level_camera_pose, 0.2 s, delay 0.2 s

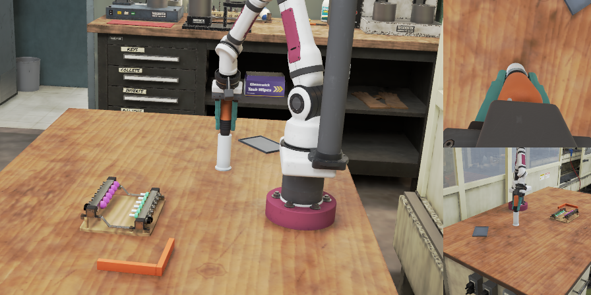R 36 523 1778, 1 95 30, 100 0 -5, 32. Camera 652, 1 31 95, 100 -5 0
R509631695501595530600500495032

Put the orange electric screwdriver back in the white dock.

R509631695501595530600500495060
